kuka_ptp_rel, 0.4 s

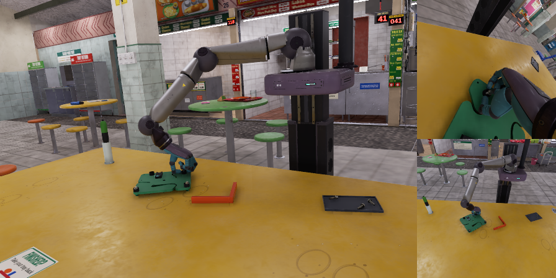R joints 63 95 40 50 141 -84 22, 385 -341 13, 1 0 -100, -61 79 0, 10, tips 18 29 107, 18 65 108, 6 44 74, -10 40 66, -22 39 60. Torso joints 817. Base. Camera 1306 466 421, -79 -58 -22, -57 81 -8

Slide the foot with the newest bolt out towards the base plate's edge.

GRIP(7.5)
SET_thumb({thumb_x 0.0, thumb_y -1.2, thumb_z -0.8})
SET_index({index_x 0.5, index_y -2.2, index_z -0.6})
SET_little({little_x 0.0, little_y 0.0, little_z -1.1})
